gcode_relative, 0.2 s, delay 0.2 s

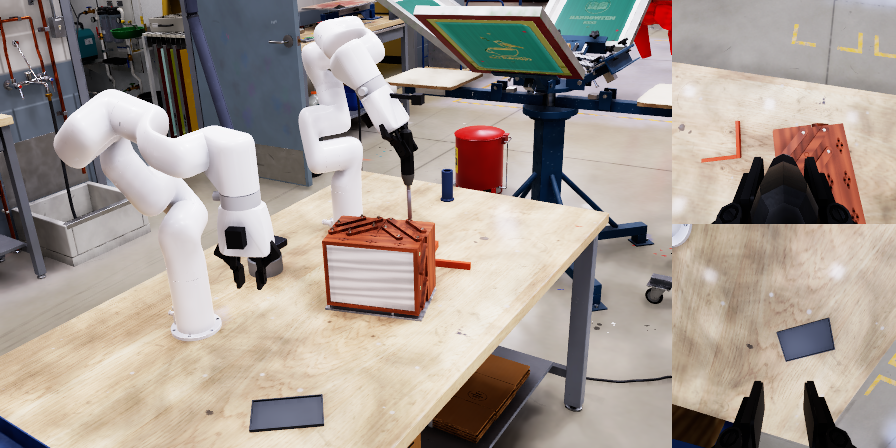R 400 -451 290, 0 0 -100, 92 40 0, 34. L 421 101 400, 51 8 -86, 16 -99 0, 34. Camera 1299 -1315 907, -57 73 -39, 80 59 -7

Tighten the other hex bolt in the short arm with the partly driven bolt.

T2 G91 G1 X0.0 Y0.0 Z0.0 A0.0 B0.0 C0.0 S0.0
